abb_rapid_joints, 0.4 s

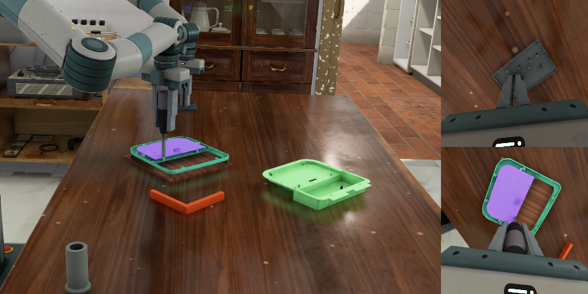R joints 58 46 -70 119 -109 94 14, 502 -211 129, -1 6 -100, 81 -58 -4, 35. L joints 71 59 -100 97 -104 65 -71, 554 409 21, 0 0 -100, -92 40 0, 7. Torso joints 761. Base. Camera 568 -1875 654, 5 94 -33, 100 -4 4
T_ROB_R: MoveAbsJ [58.4,46.1,-70.0,119.4,-108.8,94.2,14.2], vmax, fine, tool0;
T_ROB_R: g_MoveTo 35.4;
T_ROB_L: MoveAbsJ [71.1,58.8,-100.2,97.1,-104.1,65.4,-71.3], vmax, fine, tool0;
T_ROB_L: g_MoveTo 7.3;
Set_torso [761.3];
Set_base [0.0,0.0,0.0];

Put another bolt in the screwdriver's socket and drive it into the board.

T_ROB_R: MoveAbsJ [52.7,54.6,-64.1,115.4,-99.3,81.0,0.6], vmax, fine, tool0;
T_ROB_R: g_MoveTo 25.5;
T_ROB_L: MoveAbsJ [70.2,58.4,-100.3,96.2,-104.5,64.5,-71.5], vmax, fine, tool0;
T_ROB_L: g_MoveTo 8.7;
